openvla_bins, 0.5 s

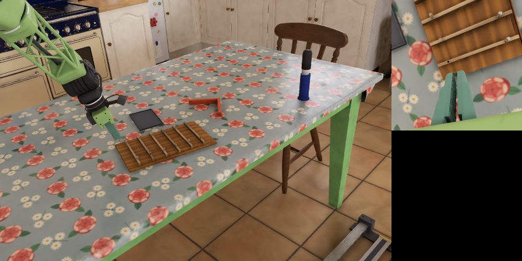R -258 25 1159, 34 74 59, 35 48 -80, 5. Base. Camera 633, -7 -86 -50

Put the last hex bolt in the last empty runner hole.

139 130 148 142 145 107 6 128 128 128
